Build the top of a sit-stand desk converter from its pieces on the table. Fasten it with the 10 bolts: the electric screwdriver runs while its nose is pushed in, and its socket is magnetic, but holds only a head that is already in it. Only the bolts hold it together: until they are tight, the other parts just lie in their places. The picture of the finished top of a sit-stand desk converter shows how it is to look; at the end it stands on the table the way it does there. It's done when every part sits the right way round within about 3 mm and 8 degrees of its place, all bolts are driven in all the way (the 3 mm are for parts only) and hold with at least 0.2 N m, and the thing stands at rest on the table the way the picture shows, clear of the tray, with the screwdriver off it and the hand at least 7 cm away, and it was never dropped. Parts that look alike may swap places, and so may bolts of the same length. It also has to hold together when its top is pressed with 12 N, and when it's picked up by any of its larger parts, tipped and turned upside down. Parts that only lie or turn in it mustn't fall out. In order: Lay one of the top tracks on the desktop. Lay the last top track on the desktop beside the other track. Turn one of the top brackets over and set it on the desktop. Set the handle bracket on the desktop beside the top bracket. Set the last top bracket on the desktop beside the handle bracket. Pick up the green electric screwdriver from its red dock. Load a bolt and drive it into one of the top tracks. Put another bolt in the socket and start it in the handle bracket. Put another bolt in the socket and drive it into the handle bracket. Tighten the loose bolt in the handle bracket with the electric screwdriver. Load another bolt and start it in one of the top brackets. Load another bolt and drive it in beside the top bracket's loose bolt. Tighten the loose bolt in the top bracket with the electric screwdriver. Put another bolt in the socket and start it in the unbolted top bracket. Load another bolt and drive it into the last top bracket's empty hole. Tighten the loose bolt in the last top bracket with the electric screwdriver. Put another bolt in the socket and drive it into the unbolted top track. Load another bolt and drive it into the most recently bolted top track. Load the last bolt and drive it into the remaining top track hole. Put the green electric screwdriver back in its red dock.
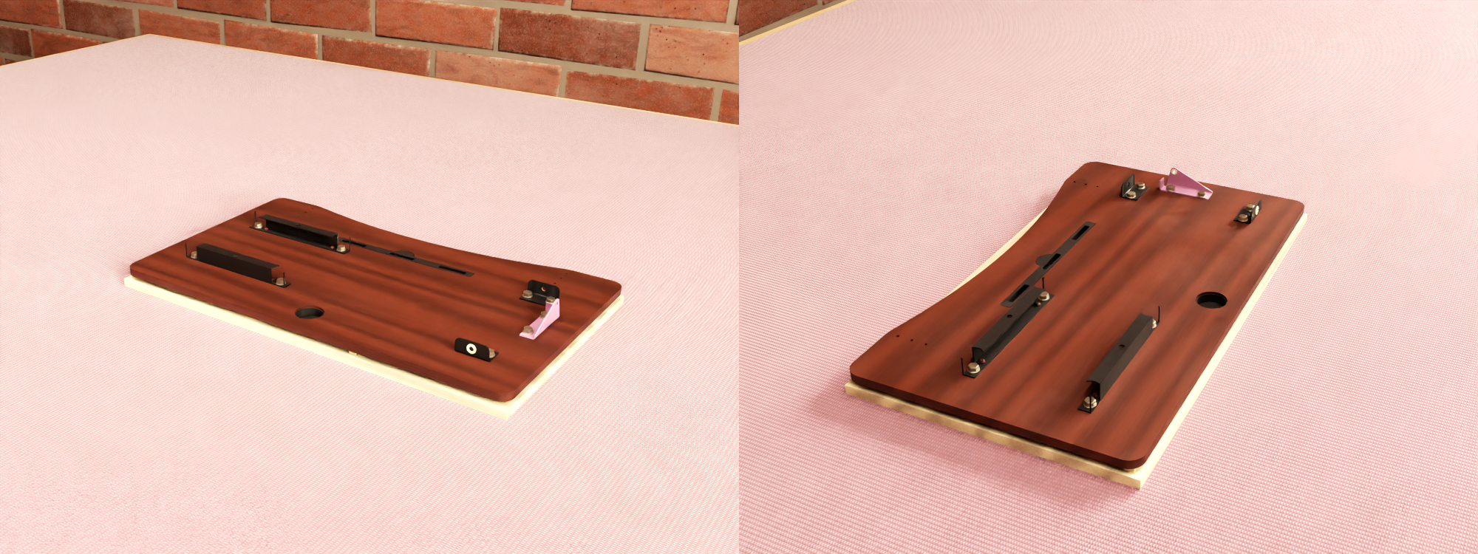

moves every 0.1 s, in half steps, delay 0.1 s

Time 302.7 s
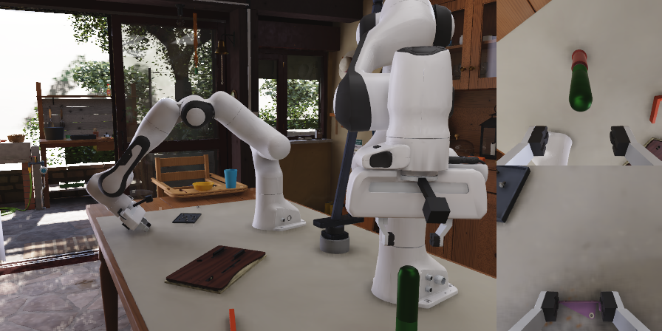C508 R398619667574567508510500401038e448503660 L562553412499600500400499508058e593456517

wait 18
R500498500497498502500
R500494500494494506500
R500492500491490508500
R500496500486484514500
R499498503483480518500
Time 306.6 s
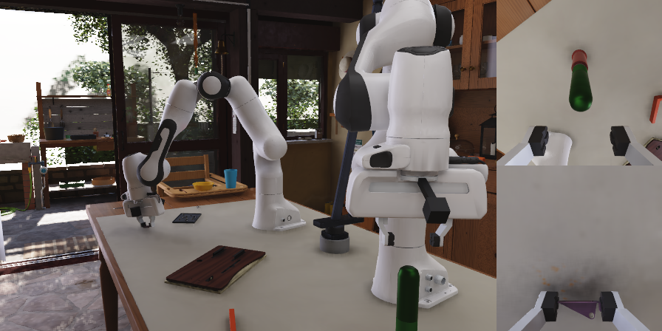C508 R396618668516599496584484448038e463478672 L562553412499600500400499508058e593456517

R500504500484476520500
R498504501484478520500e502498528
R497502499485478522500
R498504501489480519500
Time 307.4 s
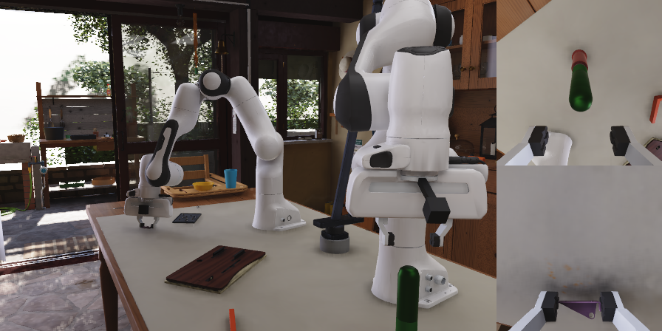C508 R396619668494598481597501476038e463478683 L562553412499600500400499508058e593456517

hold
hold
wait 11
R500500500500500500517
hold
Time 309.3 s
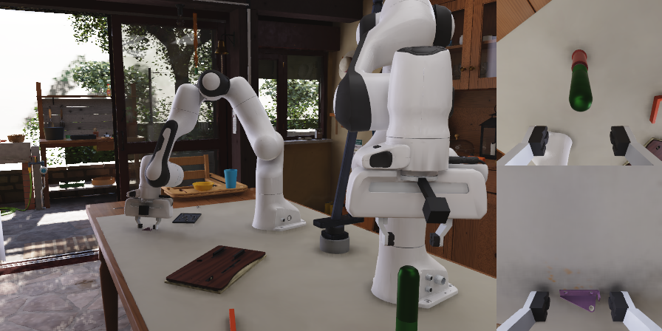C508 R396620668494598481597501476055e463479683 L562553412499600500400499508058e593456517

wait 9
R501490502500502500500
R502468506502506499500
R501456509501512497497
R499468503501524494500
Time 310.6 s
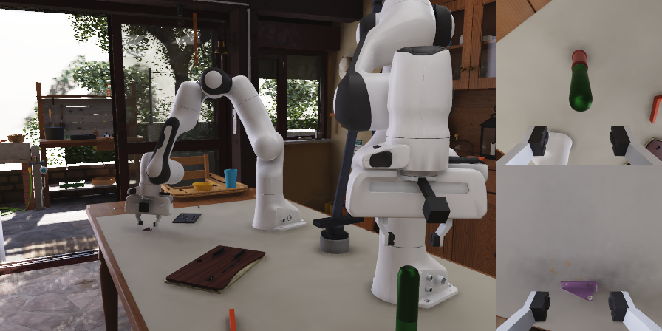C508 R396614669494598481596500471055e467475682 L562553412499600500400499508058e593456517

R502486499502532492500
R499490496504536492497
R499490498504536492500
R499492496504534492497
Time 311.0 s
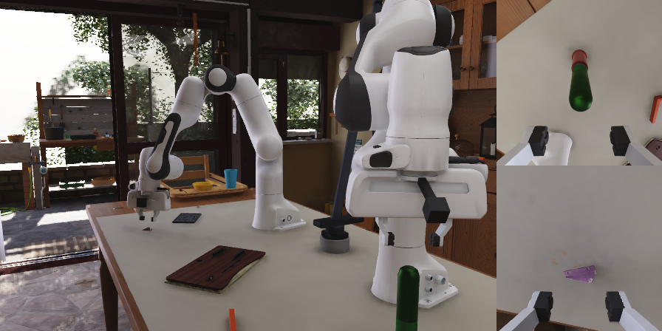C508 R396612669495599484585496447049e469473678 L562553412499600500400499508058e593456517

R499492498503536493500
R499492496504536495497
R498492497504534495500
R499492496503534493497
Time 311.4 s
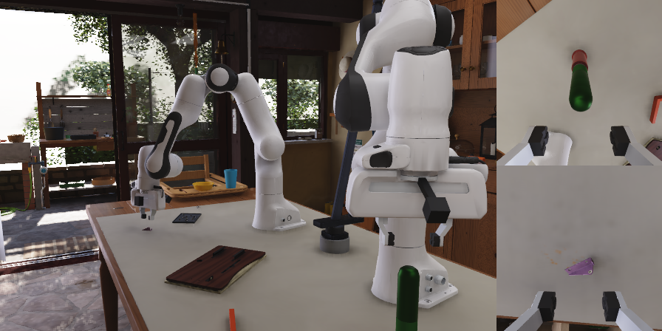C508 R396610668496599488567494426043e470472674 L562553412499600500400499508058e593456517

R499492498504536495500
R498492497504536495497
R498492497504534495500
R499490498504534495497
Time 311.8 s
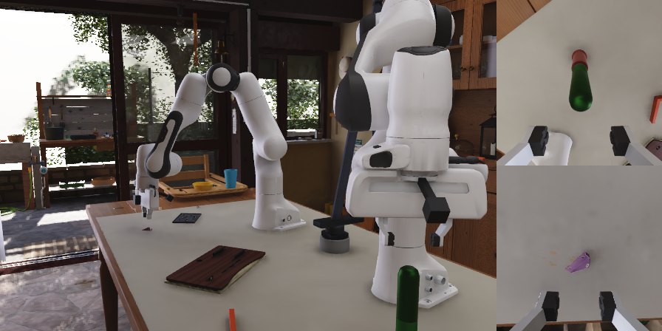C508 R396608667497600491544493411037e472471671 L562553412499600500400499508058e593456517

R499490496505536497500
R498492497505536497497
R498492497505534497500
R499492498505534497497
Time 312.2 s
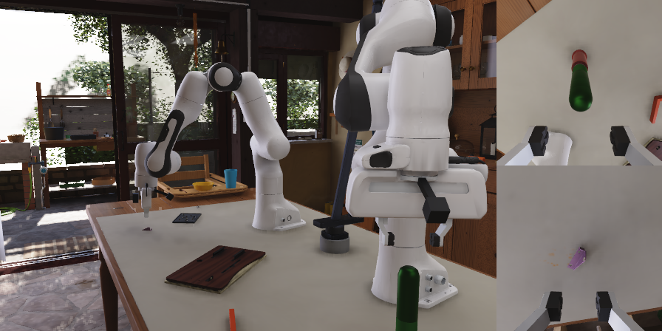C508 R396606667498600494522495402031e473471668 L562553412499600500400499508058e593456517

R501492497505536497500
R499492498503536498497
R498492497503534498500
R501494497503534498497
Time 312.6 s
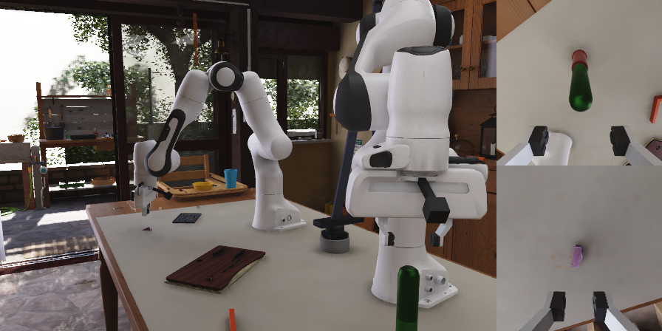C508 R396605666498600497494497400025e475470666 L562553412499600500400499508058e593456517

R501504497503530498500
R500526500503518498497
R500534500502506499500
R501522502500500500497
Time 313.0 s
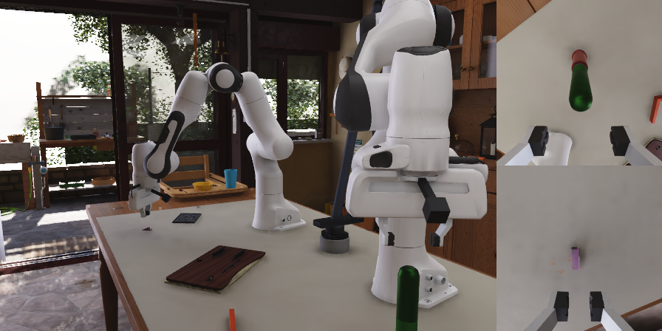C508 R396609665500600500476500403019e472473662 L562553412499600500400499508058e593456517

hold
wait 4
R500500500500500500503
hold
hold
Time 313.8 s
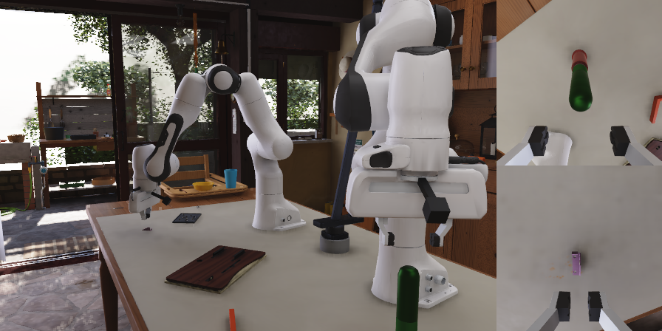C508 R396609665500600500476500403016e472473662 L562553412499600500400499508058e593456517

R500500500500500500497
hold
hold
hold
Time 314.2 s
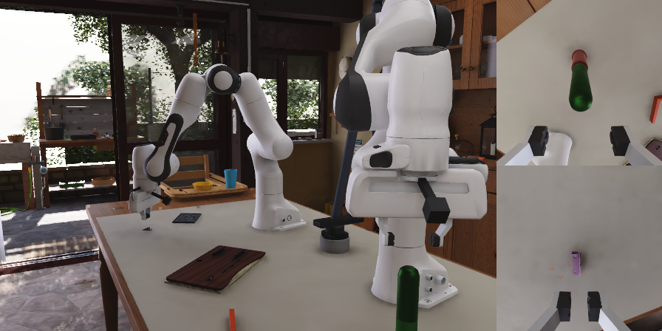C508 R396609665500600500476500403015e472473662 L562553412499600500400499508058e593456517

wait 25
R500508500
R499524498502500499500
R501536497501500497500
R501536497501500497500
R500528500
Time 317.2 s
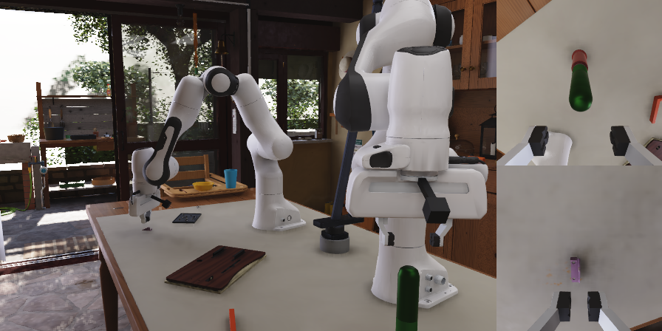C508 R396614665501600500476500403015e468477661 L562553412499600500400499508058e593456517

R500518500
R500510500500500500500
R499508498
R500510500
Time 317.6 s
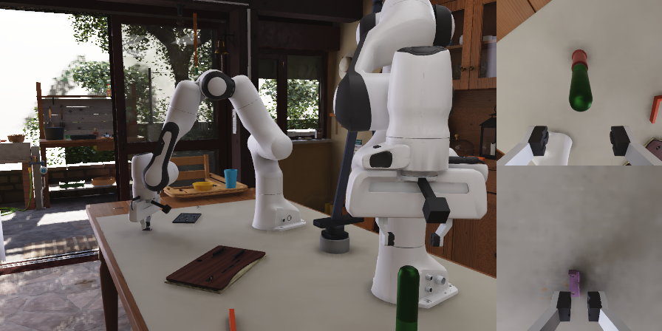C508 R396618665501600501477501403015e466478660 L562553412499600500400499508058e593456517

R500510500
R500508500
R500506500
R501504502
